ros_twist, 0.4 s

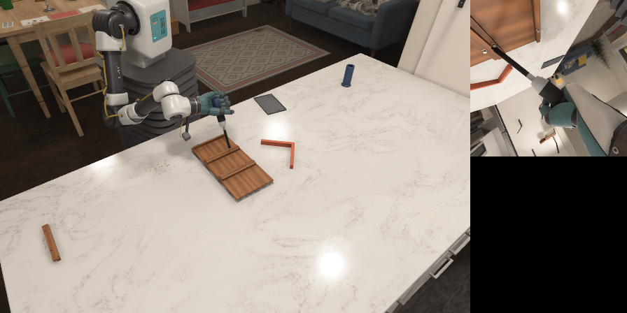R 522 -107 186, 87 48 13, -37 79 -48, 0, tips 36 65 102, 20 36 71, 5 35 71, -9 30 67, -24 37 54. Base. Camera 1071 -927 832, -42 62 -67, 83 55 -1

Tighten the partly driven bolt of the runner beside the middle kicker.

twist: {linear: {x: 0.005, y: -0.017, z: 0.024}, angular: {x: 0.01, y: 0.06, z: 0.00}}
gripper: {position: 0.000}
thumb: {thumb_x: 0.000, thumb_y: 0.000, thumb_z: 0.000}
index: {index_x: 0.000, index_y: 0.000, index_z: 0.000}
middle: {middle_x: 0.000, middle_y: 0.000, middle_z: 0.000}
ring: {ring_x: 0.000, ring_y: 0.000, ring_z: 0.000}
little: {little_x: 0.000, little_y: 0.000, little_z: 0.000}
cmd_vel: {linear: {x: 0.000, y: 0.000}, angular: {z: 0.000}}
